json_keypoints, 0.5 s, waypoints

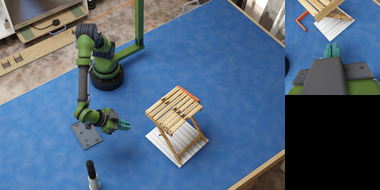R 381 -130 168, 28 69 -67, 92 -40 -2, 6. Camera 1139 -574 1605, -48 33 -81, 57 82 0
{"arm": {"points": [346.7, -212.2, 248.3, 368.7, -124.6, 168.2, 392.6, -135.0, 167.6]}}

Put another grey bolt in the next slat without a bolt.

{"arm": {"points": [407.5, -173.2, 279.2, 440.1, -60.2, 253.2, 458.8, -67.6, 252.3]}}
